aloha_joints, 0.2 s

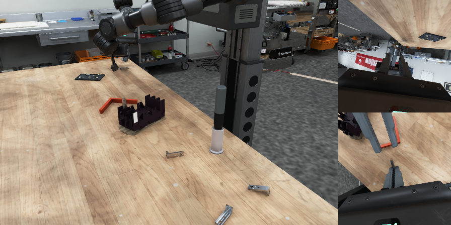R joints 87 39 -104 121 -52 -20 -68, 483 -149 171, 25 36 -90, 79 -61 -3, 4. L joints 81 4 -106 59 -34 55 42, 519 -98 203, -48 -74 -48, 83 -55 1, 24. Torso joints 782. Base. Camera 889 1140 540, -40 -80 -44, -89 45 -1
[1.416, 0.074, -1.855, 1.032, -0.593, 0.955, 0.735, 0.22, 1.522, 0.688, -1.823, 2.114, -0.909, -0.352, -1.179, 0.03, 0.782, 0.000, 0.000, 0.000]

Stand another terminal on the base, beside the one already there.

[1.407, 0.067, -1.853, 1.021, -0.588, 0.959, 0.733, 0.22, 1.525, 0.696, -1.812, 2.115, -0.887, -0.355, -1.272, 0.00, 0.782, 0.000, 0.000, 0.000]
